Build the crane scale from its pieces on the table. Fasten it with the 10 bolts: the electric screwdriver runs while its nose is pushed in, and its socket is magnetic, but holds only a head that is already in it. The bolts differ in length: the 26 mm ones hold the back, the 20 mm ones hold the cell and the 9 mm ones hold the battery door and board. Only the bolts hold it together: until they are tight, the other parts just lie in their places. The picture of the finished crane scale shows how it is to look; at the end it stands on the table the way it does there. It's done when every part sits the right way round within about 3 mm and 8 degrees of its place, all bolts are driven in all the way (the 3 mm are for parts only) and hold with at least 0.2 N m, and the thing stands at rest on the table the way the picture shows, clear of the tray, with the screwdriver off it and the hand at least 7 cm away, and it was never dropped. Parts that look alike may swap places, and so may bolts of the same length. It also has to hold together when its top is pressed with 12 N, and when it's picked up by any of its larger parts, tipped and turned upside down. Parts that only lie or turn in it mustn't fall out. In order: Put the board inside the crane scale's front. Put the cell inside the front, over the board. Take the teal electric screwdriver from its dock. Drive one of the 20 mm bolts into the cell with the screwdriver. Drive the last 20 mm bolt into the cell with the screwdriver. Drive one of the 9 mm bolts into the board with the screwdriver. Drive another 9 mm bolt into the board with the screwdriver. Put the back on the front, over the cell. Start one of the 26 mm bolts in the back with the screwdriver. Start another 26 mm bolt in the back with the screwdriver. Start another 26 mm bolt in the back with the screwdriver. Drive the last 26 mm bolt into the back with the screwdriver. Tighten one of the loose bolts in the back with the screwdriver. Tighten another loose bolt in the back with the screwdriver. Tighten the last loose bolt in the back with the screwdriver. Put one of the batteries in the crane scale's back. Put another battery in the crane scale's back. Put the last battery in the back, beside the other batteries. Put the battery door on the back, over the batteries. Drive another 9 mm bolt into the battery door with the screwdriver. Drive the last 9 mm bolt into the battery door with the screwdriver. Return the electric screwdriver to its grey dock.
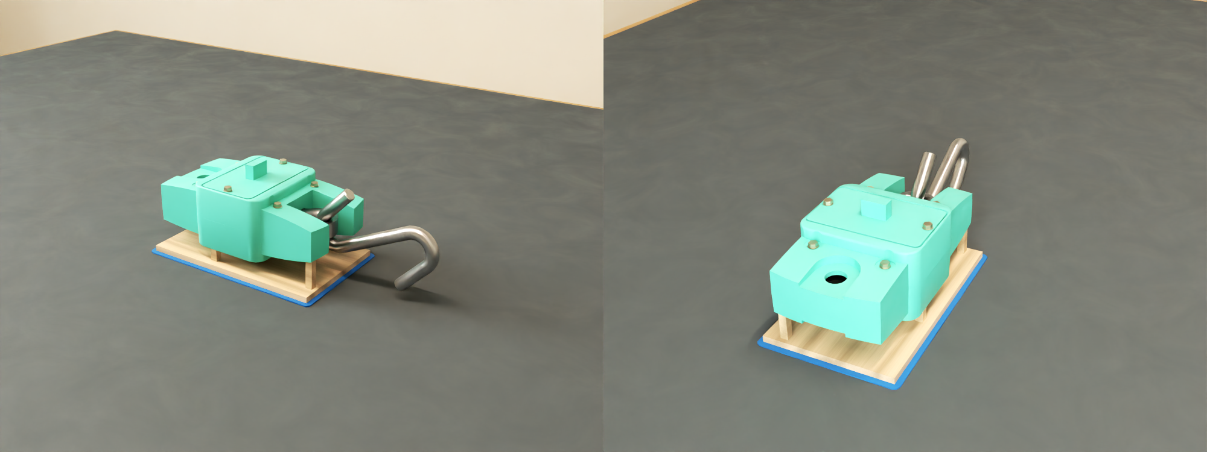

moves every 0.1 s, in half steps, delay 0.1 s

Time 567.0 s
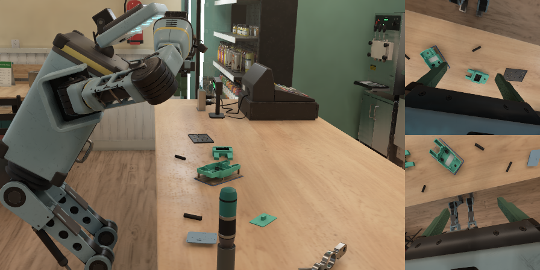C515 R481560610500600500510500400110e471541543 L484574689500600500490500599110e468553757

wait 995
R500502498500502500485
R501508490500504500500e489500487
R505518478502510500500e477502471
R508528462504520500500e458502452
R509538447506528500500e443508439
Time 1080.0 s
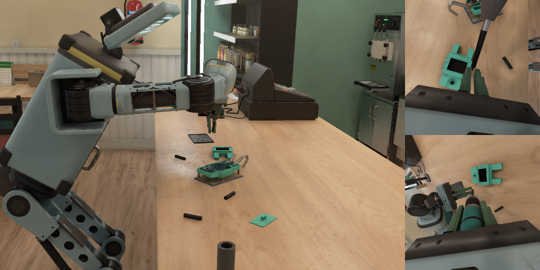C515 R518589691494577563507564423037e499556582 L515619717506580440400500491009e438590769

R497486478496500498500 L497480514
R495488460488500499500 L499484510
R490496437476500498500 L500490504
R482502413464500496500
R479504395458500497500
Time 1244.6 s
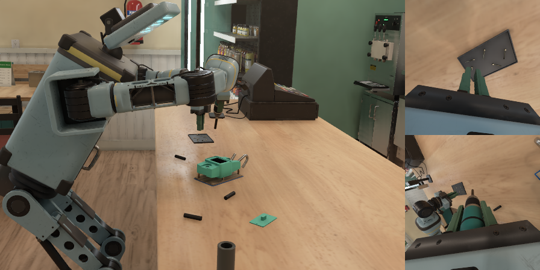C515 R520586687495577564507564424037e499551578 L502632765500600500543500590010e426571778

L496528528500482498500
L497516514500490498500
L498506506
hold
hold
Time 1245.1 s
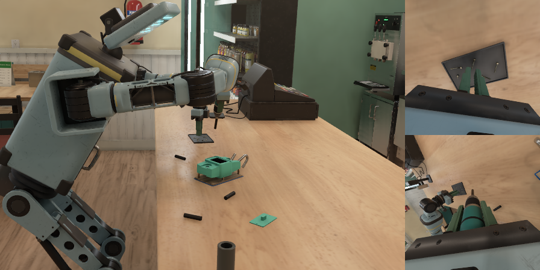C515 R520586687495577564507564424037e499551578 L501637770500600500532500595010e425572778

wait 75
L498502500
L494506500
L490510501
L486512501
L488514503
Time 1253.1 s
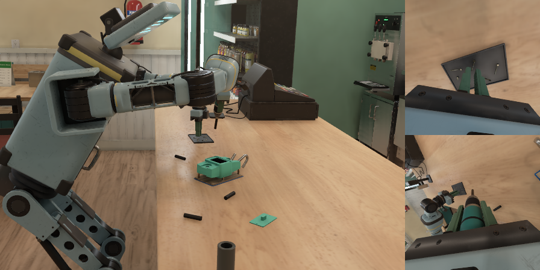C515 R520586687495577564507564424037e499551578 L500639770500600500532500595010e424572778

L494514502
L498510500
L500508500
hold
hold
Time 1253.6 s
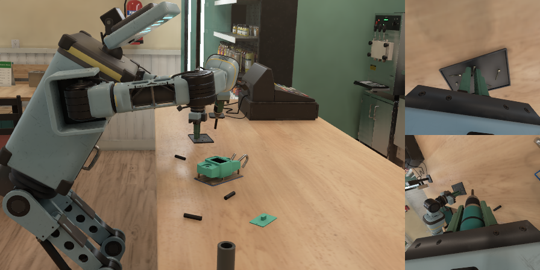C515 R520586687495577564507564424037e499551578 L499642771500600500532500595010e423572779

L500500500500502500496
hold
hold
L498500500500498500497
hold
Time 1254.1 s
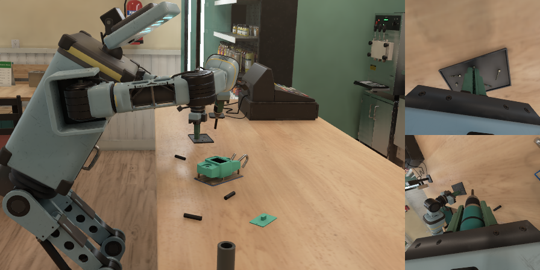C515 R520586687495577564507564424037e499551578 L499642771500600500533500594003e423572779

hold
L500500500
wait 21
L500496500
L502490502
L500482502
L500478498498498500500
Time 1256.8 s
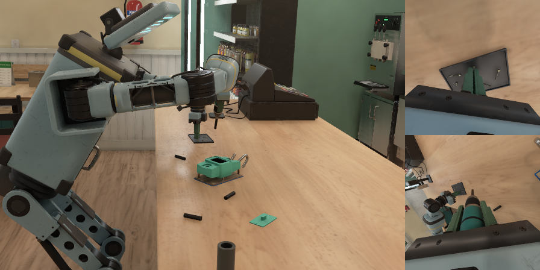C515 R520586687495577564507564424037e499551578 L499641771500600500532500595002e423572779

L503476486494488500500
L508476471490474501500e506490500
L513478453482456501500
L516480439476440504500
L518482433472432508500
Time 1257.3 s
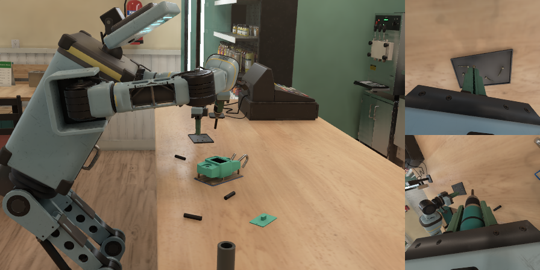C515 R520586687495577564507564424037e499551578 L501634763501599490506510599002e425570778

L519482431469430512500
L521480428469430516500
L523478428469430518500
L525478428469432522500
L523480430468432526500e522504495
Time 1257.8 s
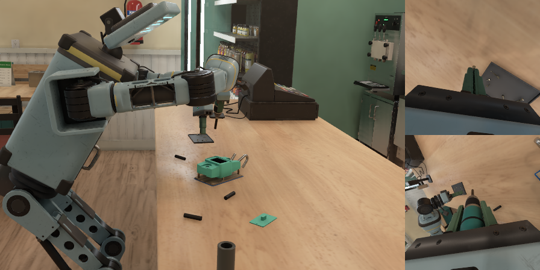C515 R520586687495577564507564423037e499551579 L506630746503594466448531580002e428572777

L523480426468434530500
L523478426468436534500
L521478428468440536500
L518480437468444538500
L514484445472454534500
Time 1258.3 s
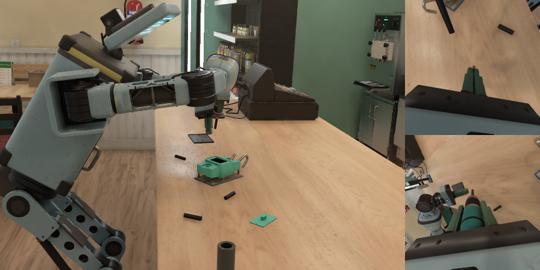C515 R520585687495577564507564424037e499551579 L512624726505581442406523524002e434575775

L513488455478464530500
L510490467485476521500
L507492480491486513500
hold
L500498498
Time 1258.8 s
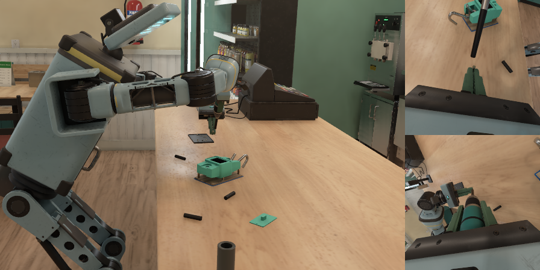C515 R520586687495577564507564424037e499551579 L515621715506570429400500491002e438577773

hold
hold
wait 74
R498500502
R494506506
R493510509
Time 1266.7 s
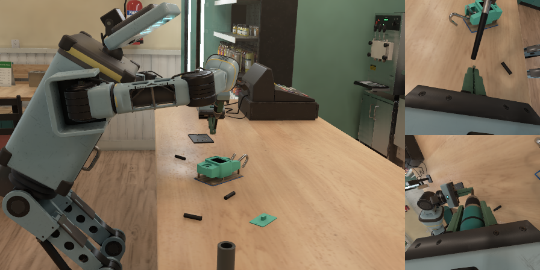C515 R520586687495577564507564423037e499551579 L516620715506570429400500491002e438577773

R495510508
R494508506
R496506504
R498502504
hold
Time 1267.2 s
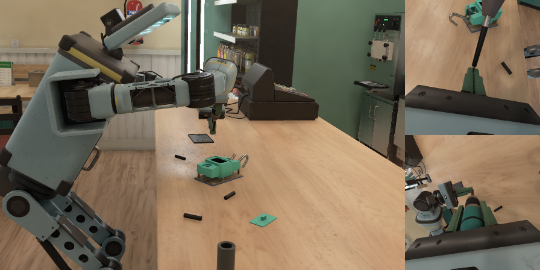C515 R518589689495577564507564424037e499552580 L516621715506570429400500491002e438577773

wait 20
R500500500
R498500502
R498502502
R498506506
R499508508
R499506508
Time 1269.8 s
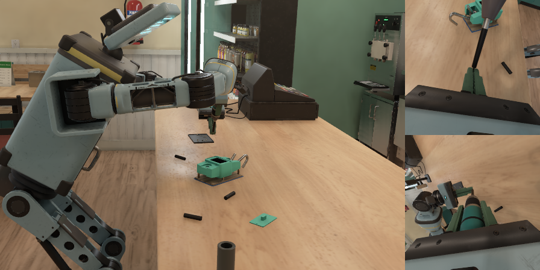C515 R518590690495577564507564424037e499553581 L515621715506571430400500491002e438577773

R499506508
R496508506 L500494496
hold
hold
R500504504
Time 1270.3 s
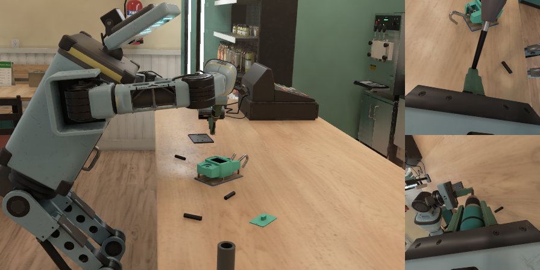C515 R518591691495577564507564424037e499553582 L515621715506571430400500491000e438577773

R500502506
R498498504
R498494496
R499492492
hold
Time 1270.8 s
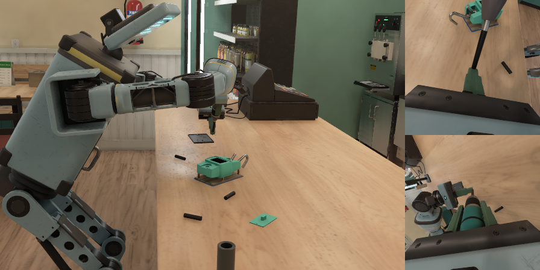C515 R518590690495577564507564423037e499553582 L515621715506571429400500491000e438577773

hold
R498498500
hold
hold
hold
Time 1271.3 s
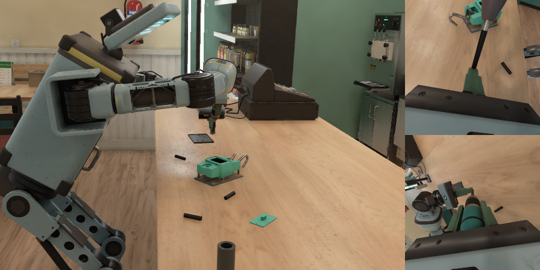C515 R518590690495577564507564424037e499553581 L515620715506570429400500491000e438577773

hold
hold
hold
hold
hold
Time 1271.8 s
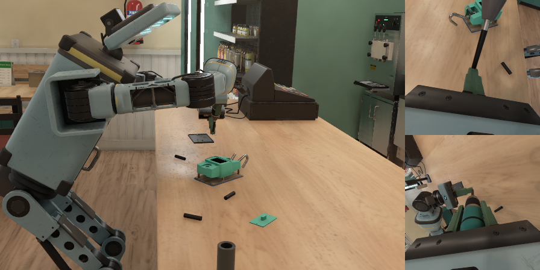C515 R518589690495577564507564424037e499553581 L515620715506570429400500491000e438577773

hold
hold
hold
hold
hold
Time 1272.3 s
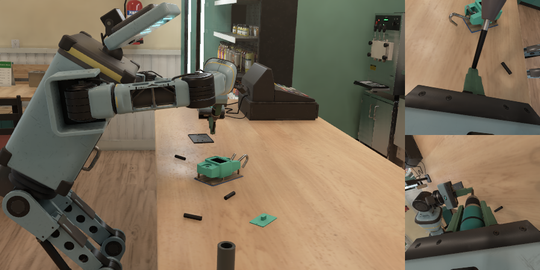C515 R518590690495577564507564424037e499553581 L515620715506570429400500491000e438577773

hold
hold
hold
hold
hold
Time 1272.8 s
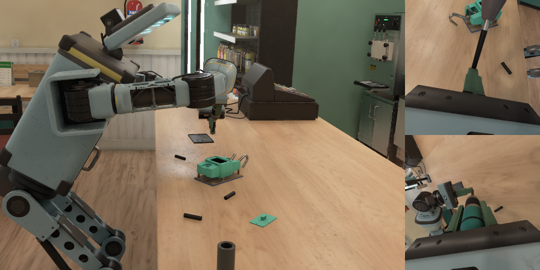C515 R518590690495577564507564424037e499553581 L515620715506570429400500491000e438577773

hold
hold
hold
hold
hold
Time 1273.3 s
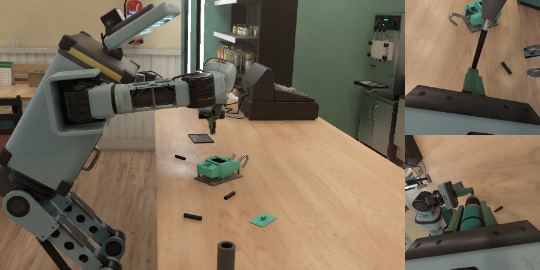C515 R518589690495577564507564424037e499553581 L515620715506570429400500491001e438577773

hold
hold
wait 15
L500502500500498500514
L500502500500498500508
hold
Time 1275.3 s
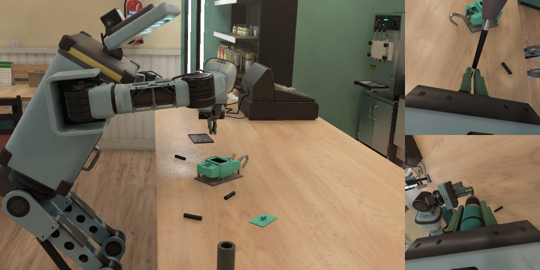C515 R518590690495577564507564423037e499553581 L516621715507570429400500490014e438577773

hold
hold
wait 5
L498498500
L498494504
R500494498 L499488510
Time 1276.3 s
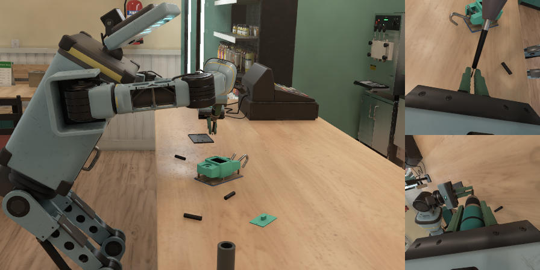C515 R518590690495577564507564424037e499553581 L515620715507570429400500490009e437577774

R500490496 L497484520502502498500
R499486492 L494482530504506496500
R501482490498500500500 L493490543509516487500
R503476490496500500500 L492504555516528477500e488486505
R503470490492500499500 L491518571526540468500
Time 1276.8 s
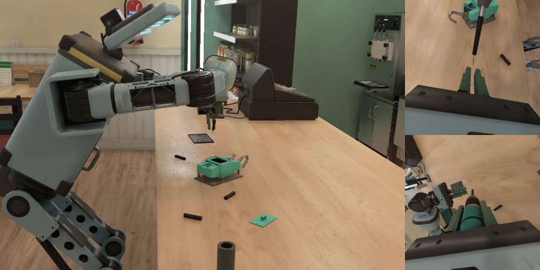C515 R518587688495578563507563423037e499551580 L514617723506573432400508499009e435575775

R501466486488500499500 L490526583532550462500
R502468474482500499500 L486532589534558464500
R509470457476500498500 L486532593536562466500
R520480435470498498500 L486532591536564470500
R530490416466498498500 L488530587534566474500
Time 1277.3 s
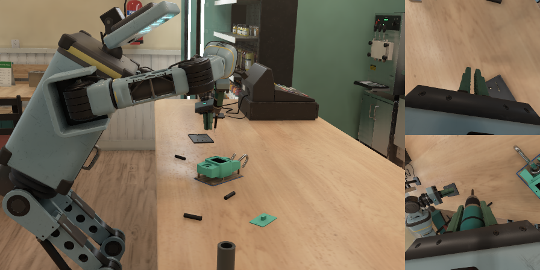C515 R520579680496588548508548413037e498542582 L511625747504589455421531553009e432573776

R531498400464500498500 L490530583535568478500
R529506392462500497500 L490530583533570480500
R527506392462500497500 L488528585533570486500e494492504
R523504400462500499500e493476484 L488528587533568490500
R519504421470500498500 L489522579528562492500
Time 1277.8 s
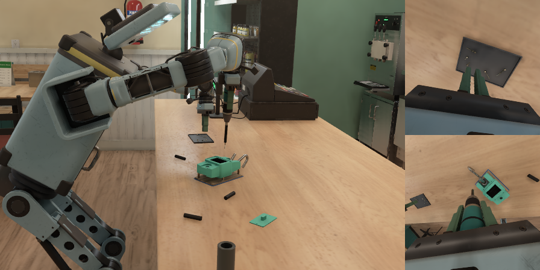C515 R528580653498599515509515402037e496536576 L508633771501599484478516596009e430572777

R512502445480500497500 L488516565522552497500
R508510467488500499500 L489514545516536501500
R505508488494500500500 L494508528512522499500
R502506496 L497504514506512500500
R502504500 L498500504
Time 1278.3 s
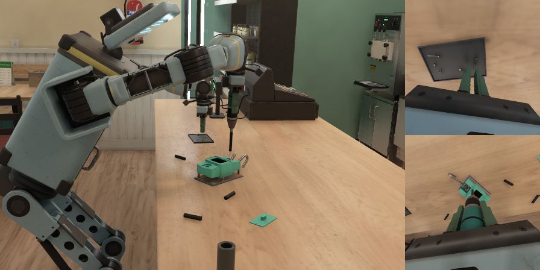C515 R530582642498600501509501400037e496533574 L505637784500600500515500599009e429571777

hold
hold
hold
hold
hold
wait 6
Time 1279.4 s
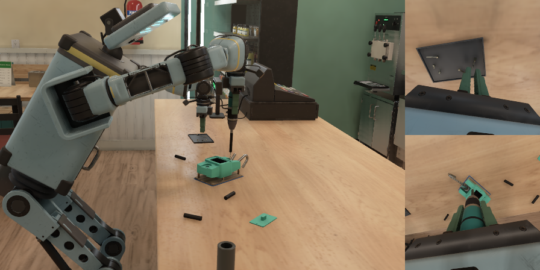C515 R531582642498600501509501400037e496534574 L505637784500600500515500599009e429571777

hold
hold
hold
hold
hold
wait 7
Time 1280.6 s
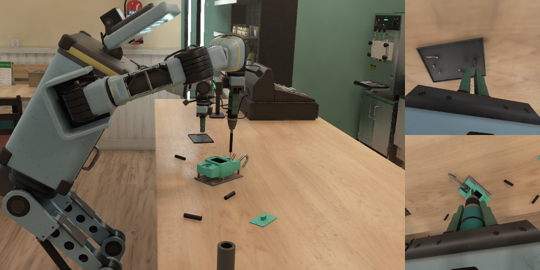C515 R531582642498600501509501400037e496534574 L505637784500600500515500599009e429571777

hold
hold
hold
hold
hold
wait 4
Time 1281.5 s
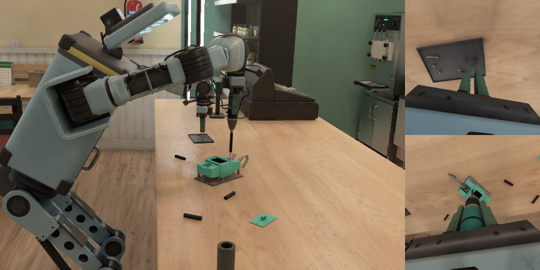C515 R531582642498600501509501400037e496534574 L505637784500600500515500599009e429571777

hold
hold
hold
hold
hold
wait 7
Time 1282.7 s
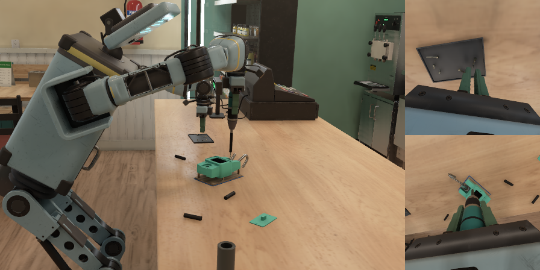C515 R531582642498600501509501400037e496534574 L505637784500600500515500599009e429571777

hold
hold
hold
hold
hold
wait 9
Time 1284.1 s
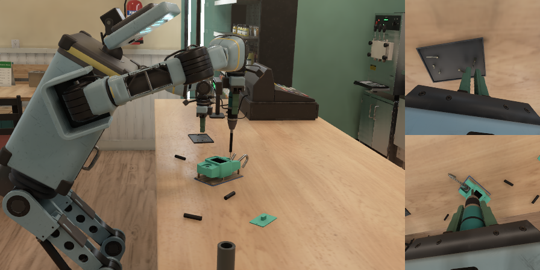C515 R531582642498600501509501400037e496534574 L505637784500600500515500599009e429571777

hold
hold
hold
hold
hold
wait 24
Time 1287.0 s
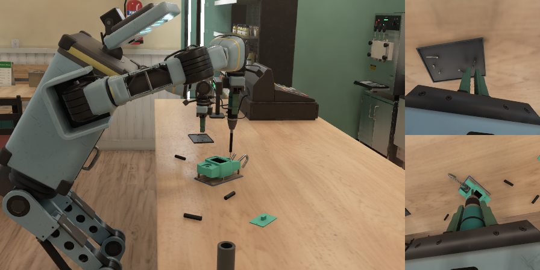C515 R531582642498600501509501400037e496534574 L505637784500600500515500599009e429571777

hold
hold
hold
hold
hold
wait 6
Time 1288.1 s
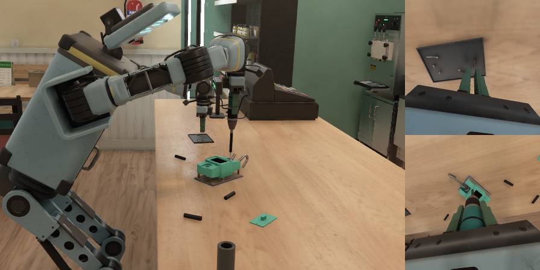C515 R531582642498600501509501400037e496534574 L505637784500600500515500599009e429571777

hold
hold
hold
hold
hold
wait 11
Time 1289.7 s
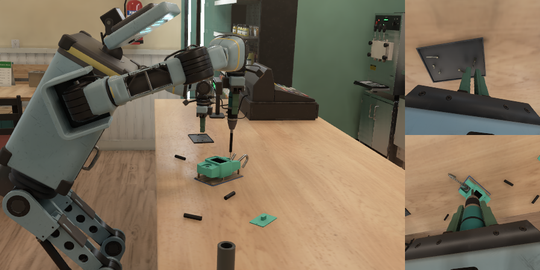C515 R531582642498600501509501400037e496534574 L505637784500600500515500599009e429571777

hold
hold
hold
hold
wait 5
R500500500
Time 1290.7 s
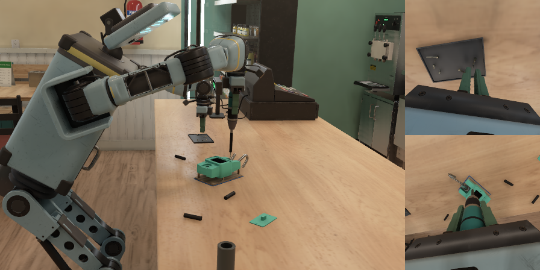C515 R531582642498600501509501400037e496534574 L505637784500600500515500599009e429571777

R502504498
R504506496
R504506498
R502504500
R500504500
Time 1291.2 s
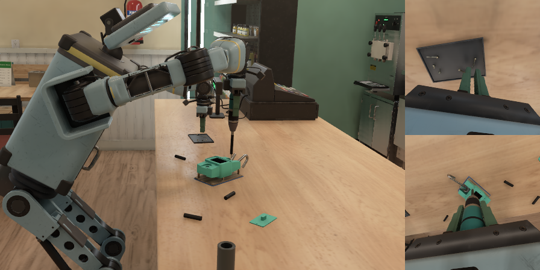C515 R531584642498600501509501400037e496535574 L505637784500600500515500599009e429571777

R500502500
R500500500
hold
hold
hold
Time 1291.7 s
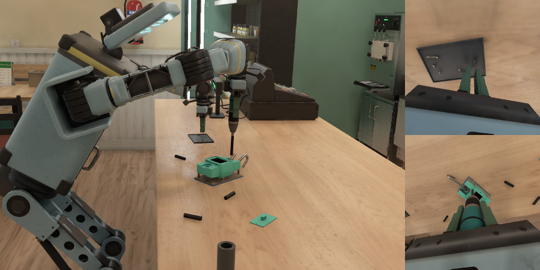C515 R532585642498600501509501400037e496535574 L505637784500600500515500599009e429571777

R500498500
hold
hold
hold
hold
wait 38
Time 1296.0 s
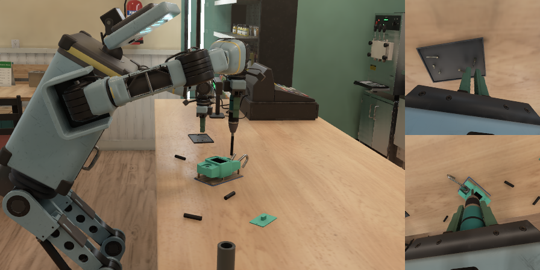C515 R532585642498600501509501400037e496535574 L505637784500600500515500599009e429571777

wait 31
R500500500 L496504502
R498506500 L492508503
R498512500 L486512503500502500500
R498514500 L484516501
R498514500 L488518501
R500510500 L494516500
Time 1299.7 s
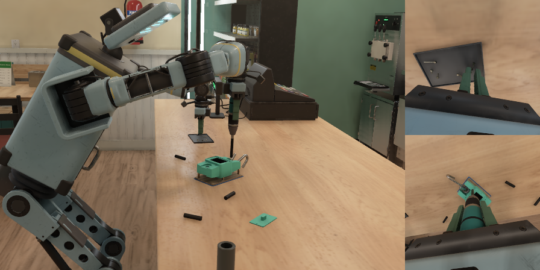C515 R531588642498600501509501400037e497537573 L503640785500600500516500599009e427572778

R500508500 L498514500
R500506498 L500510500
R498508498 L500506500
R500508500
L500504500500502500500
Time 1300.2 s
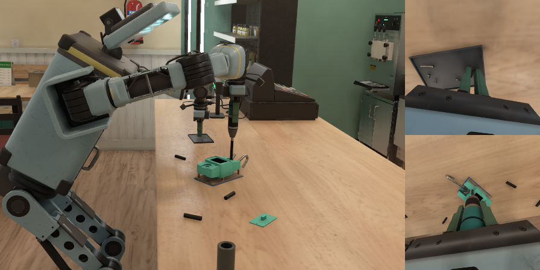C515 R531590642499600501509501400037e497538573 L502642785500600500516500599009e427572778

hold
hold
L500504500500500500497
hold
L500504500500500500497
